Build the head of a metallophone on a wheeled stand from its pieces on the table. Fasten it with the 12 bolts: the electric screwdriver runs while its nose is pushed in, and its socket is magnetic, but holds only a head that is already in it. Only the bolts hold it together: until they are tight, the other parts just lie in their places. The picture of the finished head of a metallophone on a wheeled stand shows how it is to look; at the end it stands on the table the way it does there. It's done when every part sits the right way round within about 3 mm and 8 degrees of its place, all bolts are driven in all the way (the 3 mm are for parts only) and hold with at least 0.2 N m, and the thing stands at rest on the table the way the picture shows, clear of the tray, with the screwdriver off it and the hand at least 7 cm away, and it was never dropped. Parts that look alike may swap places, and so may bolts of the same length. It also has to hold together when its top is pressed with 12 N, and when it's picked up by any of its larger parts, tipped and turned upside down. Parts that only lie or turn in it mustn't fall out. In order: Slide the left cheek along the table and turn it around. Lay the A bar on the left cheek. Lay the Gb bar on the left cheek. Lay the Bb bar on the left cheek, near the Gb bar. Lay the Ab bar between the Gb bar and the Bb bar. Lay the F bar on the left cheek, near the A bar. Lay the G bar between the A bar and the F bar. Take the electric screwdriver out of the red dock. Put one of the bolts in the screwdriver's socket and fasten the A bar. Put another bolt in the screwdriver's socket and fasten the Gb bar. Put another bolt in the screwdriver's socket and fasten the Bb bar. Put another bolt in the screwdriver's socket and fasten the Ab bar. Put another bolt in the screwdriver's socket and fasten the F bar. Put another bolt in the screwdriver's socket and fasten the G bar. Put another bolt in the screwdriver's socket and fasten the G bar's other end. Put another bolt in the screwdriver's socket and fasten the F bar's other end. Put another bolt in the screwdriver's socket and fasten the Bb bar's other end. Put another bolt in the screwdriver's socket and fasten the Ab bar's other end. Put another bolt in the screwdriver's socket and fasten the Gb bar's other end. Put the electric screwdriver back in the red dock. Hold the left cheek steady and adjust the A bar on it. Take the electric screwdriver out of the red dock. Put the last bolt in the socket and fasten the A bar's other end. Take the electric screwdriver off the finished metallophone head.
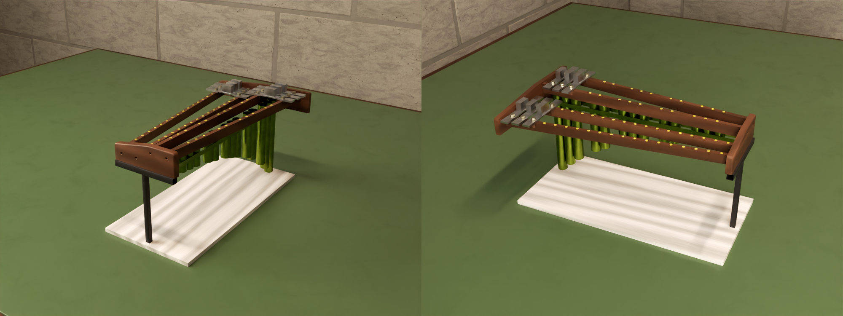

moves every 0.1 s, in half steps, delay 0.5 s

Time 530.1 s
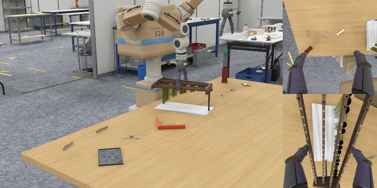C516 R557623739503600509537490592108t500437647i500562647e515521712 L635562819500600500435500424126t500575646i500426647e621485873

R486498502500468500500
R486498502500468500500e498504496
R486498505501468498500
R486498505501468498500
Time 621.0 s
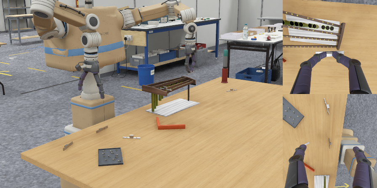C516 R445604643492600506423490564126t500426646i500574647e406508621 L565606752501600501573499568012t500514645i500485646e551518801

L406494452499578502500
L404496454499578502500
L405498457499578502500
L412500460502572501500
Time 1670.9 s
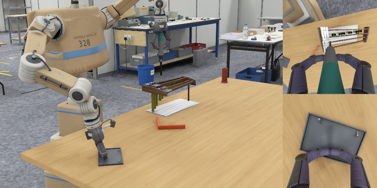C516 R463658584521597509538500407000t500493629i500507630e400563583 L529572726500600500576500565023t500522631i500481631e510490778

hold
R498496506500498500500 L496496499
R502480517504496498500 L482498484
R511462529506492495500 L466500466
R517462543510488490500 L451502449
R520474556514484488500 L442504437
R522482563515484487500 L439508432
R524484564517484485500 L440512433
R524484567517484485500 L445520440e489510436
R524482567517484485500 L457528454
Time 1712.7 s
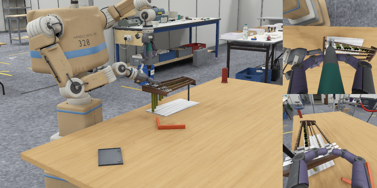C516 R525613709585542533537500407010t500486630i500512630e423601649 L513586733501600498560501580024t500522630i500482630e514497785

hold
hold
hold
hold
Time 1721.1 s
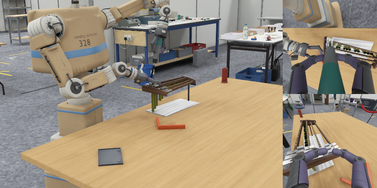C516 R524613707584541534540493409010t500486630i500512630e422602645 L524579742478595479559530575023t500522630i500481631e513506805

R459496405426440475500 L502486484506506489500
R459498405429440478500
R461500404431440482500
R459498403432440483500e497410422
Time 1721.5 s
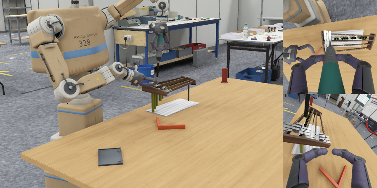C516 R517611690579543543561450438010t500486630i500512630e421596620 L528573728495600497574505567023t500522630i500481631e511492781

R459496400434440487500
R460494401437442489500
R461494404439444493500
R462494405440444496500
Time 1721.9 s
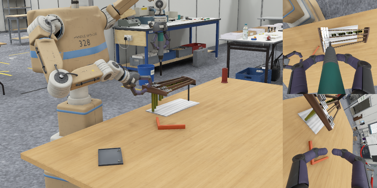C516 R508612671568555549563422500010t500486630i500512630e419580599 L529572726500600500576500565023t500522630i500481631e510490777

R461494404442444500500
R461494404445444506500
R461494404448446508500
R459494405453448512500e517434491
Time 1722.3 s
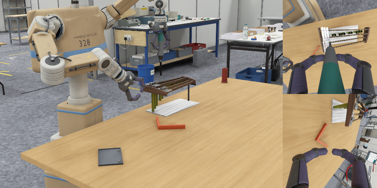C516 R500612650554571545543430557010t500486630i500512630e417563587 L528572726500600500576500565023t500522630i500481631e510490777

R461494407456452514500e519422492
R462494405458456518500e521422499
R462496405461456521500e525428504
R465508415467460523500e530440510 Le499498492
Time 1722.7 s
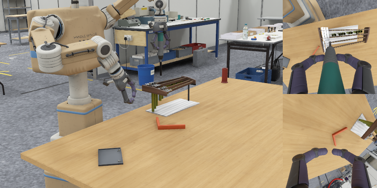C516 R491612627535588531509464593010t500486630i500512630e418551583 L528572726500600500576500565023t500522630i500481631e510490777

R468532430472466524500e539464518
R478550450478470521500
R487564475484478518500
R495570494487486513500
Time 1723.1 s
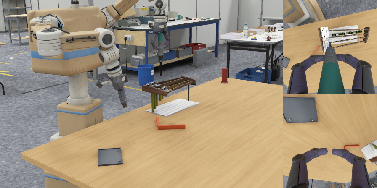C516 R482612607517598513481490598010t500486630i500512630e421536582 L528572726500600500576500565023t500522630i500481631e509490777

R502584501
R500598503
R496598502498500499500e522554520
R494590501
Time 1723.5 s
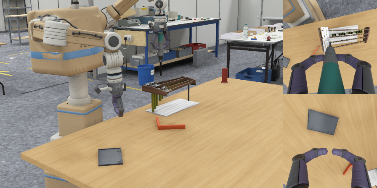C516 R478622597502600503464498593010t500486630i500512630e428534585 L528572726500600500576500565023t500522630i500481631e509490777

R498574503
R498554503
R499522502
R499504502
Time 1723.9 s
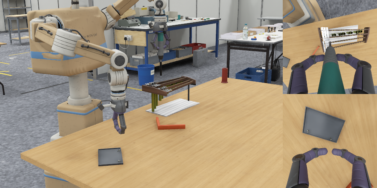C516 R478642597499600500462499592010t500486630i500512630e434544589 L528572726500600500576500565023t500522630i500481631e509489777

hold
hold
hold
hold
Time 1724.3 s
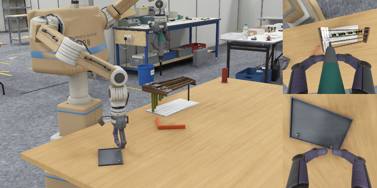C516 R478654597499600500462500592010t500486630i500512630e435551592 L528572726500600500576500565023t500522630i500481631e509489777

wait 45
R498498503500498500500t500499500i500502501
R494504505500494500500
R492510507500492500500
R494512505i500501500
R498510503500498500500
R499504502
hold
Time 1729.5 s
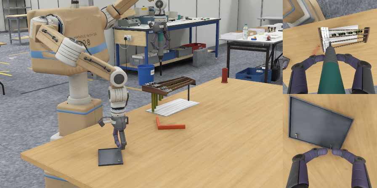C516 R478654597500600500461500592011t500486630i500513630e435551592 L528572726500600500576500565023t500522630i500481631e509489777

R498498503
Rt500505500i500495500
hold
Ri500495500
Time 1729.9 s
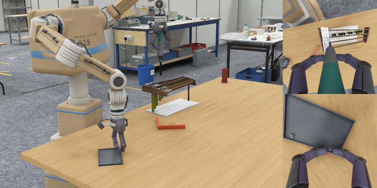C516 R477657598499600500458500591012t500486630i500514631e436553592 L528572726500600500576500565023t500522630i500481631e509489777

Rt500503501i500495500
Rt500503501i500495500
Rt500500501i500498500
Rt500500499i500496497
Rt500501497i500494495
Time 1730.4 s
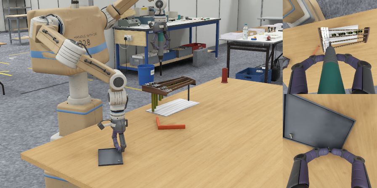C516 R477657598499600500458500591003t500490630i500510631e435553592 L528572726500600500576500565023t500522630i500481631e509489777

Rt500501498
Rt500503499i500494497
Rt500504499
hold
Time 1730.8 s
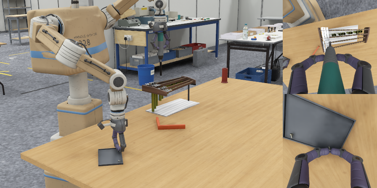C516 R477657598499600500458500591001t500491630i500509632e435553592 L528572726500600500576500565023t500522630i500481631e509489777

hold
hold
hold
hold
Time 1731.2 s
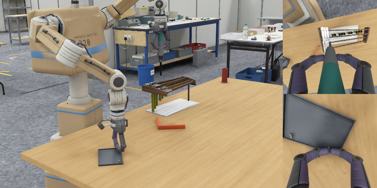C516 R477657598499600500458500591001t500490630i500508631e435553592 L528572726500600500576500565023t500522630i500481631e509489777

hold
R494496501
R487490497
R479484494
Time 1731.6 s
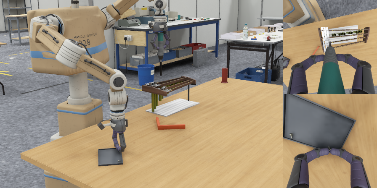C516 R477657598499600500458500591001t500491630i500508631e435553592 L528572726500600500576500565023t500522630i500481631e509489777

R479492494
R487506497t500502499i500496498
R493508499t500501499i500499499
Rt500499500i500501500
Rt500496500i500504500
Rt500494500i500506500
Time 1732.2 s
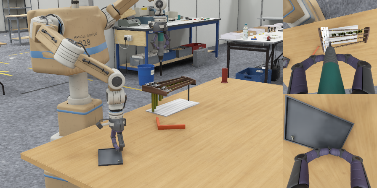C516 R474656597500600500458500591001t500491630i500508631e432551590 L528572726500600500576500565023t500522630i500481631e509489777

Rt500496500
hold
hold
hold
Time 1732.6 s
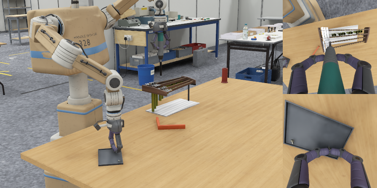C516 R474657597499600500458500591003t500489630i500509631e432552590 L529572726500600500576500565023t500522630i500481631e509489777

hold
R496492502t500501500i500499499
R493480499
R492470497
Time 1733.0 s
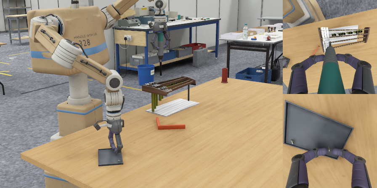C516 R474657597499600500458500591012t500485630i500514631e432552590 L528572726500600500576500565023t500522630i500481631e509489777

R495476496
hold
hold
hold
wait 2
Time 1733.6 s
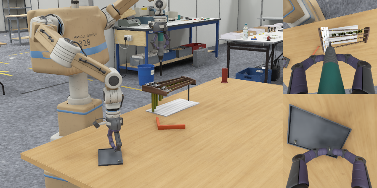C516 R473653596500600500458500591011t500486630i500514630e430550588 L528572726500600500576500565023t500522630i500481631e509489777

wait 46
R499496502501514498500
R499498502501532498500
R496498502502550497500
R498500503505564496500
R499498502505570496500
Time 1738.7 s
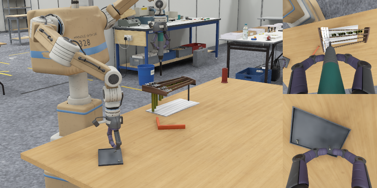C516 R473653596499600500458500591011t500486630i500513630e431550588 L528572726500600500576500565023t500522630i500481631e509489777

R497500500507576498500
R497498500507578498500e490508497
R497500500507578498500
R499498502508574499500
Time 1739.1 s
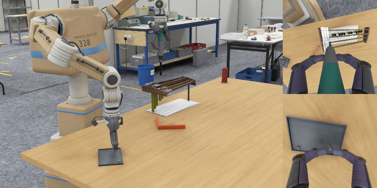C516 R473653596502600502489498599011t500486630i500513630e428552587 L528572726500600500576500565023t500522630i500481631e509489777

R498500503510576500500
R496500502510576500500
R496500502510576500500
R499498502510578500500
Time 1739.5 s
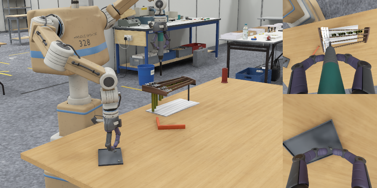C516 R473654596505600505550493586011t500486630i500513630e425554586 L528572726500600500576500565023t500522630i500481631e509489777

R499498502512576501500
R499500502512576501500
R499500502513576503500
R497500500513576503500e491508498
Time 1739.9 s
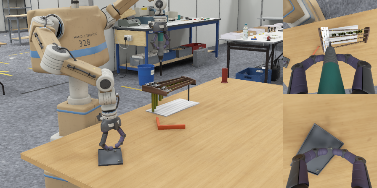C516 R473654596508599508585489552011t500486630i500513630e421557586 L528572726500600500576500565023t500522630i500481631e509489777

R496500502515576504500
R499498502515574504500
R499498502514570505500
R497500500512564504500
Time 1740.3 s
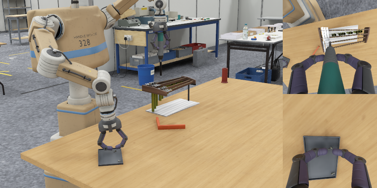C516 R473655596512599511599488498011t500486630i500513630e417560585 L528572726500600500576500565023t500522630i500481631e509489777

R496500502512554504500
R498504503509534502500
R499512504504516501500
R500510503500504500500
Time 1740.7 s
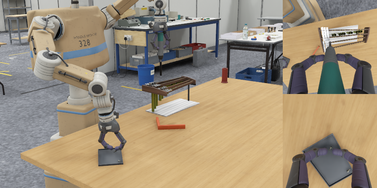C516 R473655596515598514584495447011t500486630i500513630e414562585 L528572726500600500576500565023t500522630i500481631e509489777

R499504502t500502500i500498500
Rt500504500i500495500
hold
Rt500504500i500496500
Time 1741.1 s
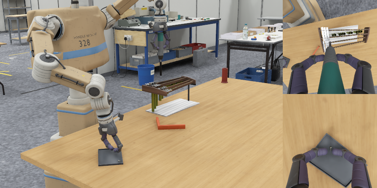C516 R473657596517597516567501425011t500486630i500513630e412564586 L528572726500600500576500565023t500522630i500481631e509489777

R498498503t500503501i500496501
Rt500503501i500496501
Rt500503501i500496501
Rt500500499i500498499
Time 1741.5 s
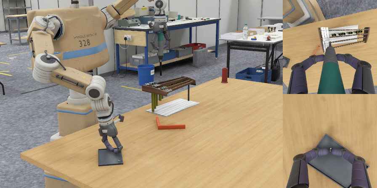C516 R473658596517597516566500425002t500490629i500509630e413565586 L528572726500600500576500565023t500522630i500481631e509489777

Rt500502497i500494496
Rt500505496i500491494
hold
hold
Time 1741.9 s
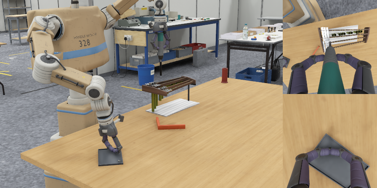C516 R473658596517597515567500425000t500493630i500507631e412565586 L528572726500600500576500565023t500522630i500481631e509489777

Ri500491495
hold
hold
hold
hold
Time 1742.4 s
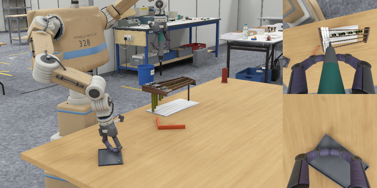C516 R473658596517597516567500425000t500492629i500506630e412565586 L528572726500600500576500565023t500522630i500481631e509489777

hold
R501488508501500498500 L491498493
R504470518505496496500 L476500476
R508460532511492493500 L459502458
R513466545516490489500 L447504444
R515478552517488488500 L443506436
R517482556517488488500 L441508432
R519482557518488486500 L445512437500500500500
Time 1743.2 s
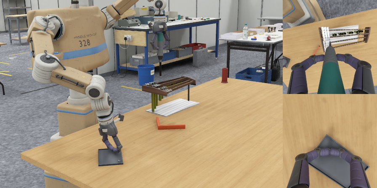C516 R473656597518597517567501426000t500492630i500506630e412564585 L527572723500600500576500565023t500522630i500481631e509489775

R519484560518490486500 L450522446
R516484561518490486500e502506504 L464532462e496518454
R516482561518492486500 L485538483
R517484559519492485500 L497530498
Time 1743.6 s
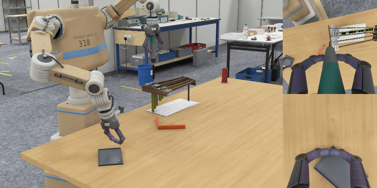C516 R476650608523593529573503432000t500492630i500506630e410564585 L515574710500600500576500566023t500522630i500481631e508490764

R517486559519492485500 L500514503
R519486557519494485500
R517484556518494486500
R517482559518494483500
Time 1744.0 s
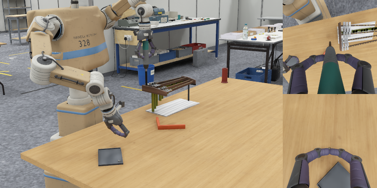C516 R481647620530585543578504438000t500492629i500506630e410566585 L508581701500600501576499565023t500522630i500481631e508494754

R516482561518496483500
R517484559519498485500
R517486559518498486500
R517486559517500485500
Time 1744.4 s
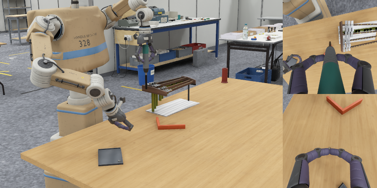C516 R485644634536574557582504443000t500493629i500506630e410569587 L508583701500600500576500565023t500522630i500481631e509495753

R517484559518500483500
R516484561518502483500
R517486559517502485500e506524522
R518486562517504485500
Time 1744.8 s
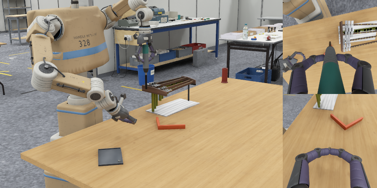C516 R490641646542561567583503445000t500493629i500506630e409574590 L508583701500600500576500565023t500522630i500481631e509495753

R517486559517504485500
R516486561517506485500
R518486562517506485500
R518486562517508485500
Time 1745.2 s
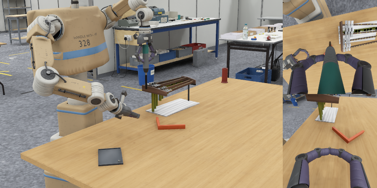C516 R494638659549547573583501445000t500493629i500506630e409580595 L508583701500600500576500565023t500522630i500481631e509495753

R517488563517508485500
R518488562515510487500
R519488560514510485500
R517486559513512487500
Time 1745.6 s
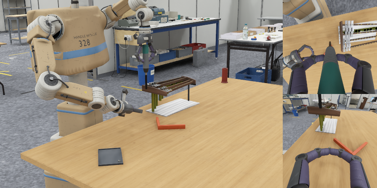C516 R497636670555535576581499442000t500493629i500506630e409587601 L508583701500600500576500565023t500522630i500481631e509495753

R517486559514512488500
R517484559514514488500e504528554
R518484562514514488500
R515484559511514489500
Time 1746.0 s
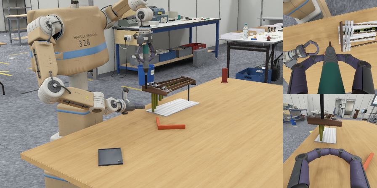C516 R502633684563519575577498436000t500493629i500506630e410594611 L508583701500600500576500565023t500522630i500481631e509495753

R514484554510516490500
R509486540508512493500
R504492521
hold
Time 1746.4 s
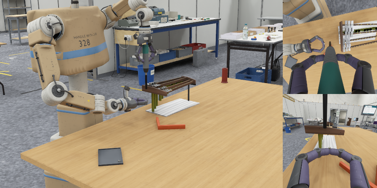C516 R506630695570507571571499430000t500493629i500506630e410600622 L508583701500600500576500565023t500522630i500481631e509495753

hold
hold
hold
hold
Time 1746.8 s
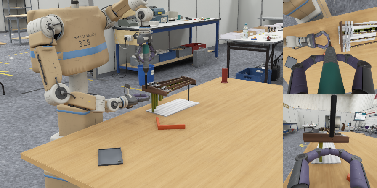C516 R508628703575499566566499425000t500493629i500506630e410603632 L508583701500600500576500565023t500522630i500481631e509495753

hold
hold
hold
hold
hold
hold
hold
hold
hold
hold
hold
hold
hold
hold
hold
hold
hold
hold
hold
hold
hold
hold
hold
hold
hold
hold
hold
Ri500491494
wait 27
L498498503
L496508505
L497520508
L497524508
L498520506
hold
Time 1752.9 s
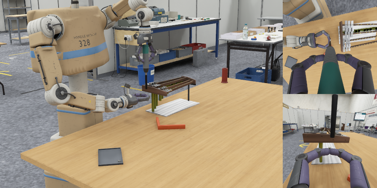C516 R508628703575500566566499425000t500493629i500506630e410603632 L508583701500600500576500565023t500522630i500481631e509495753

L498500503
hold
hold
hold
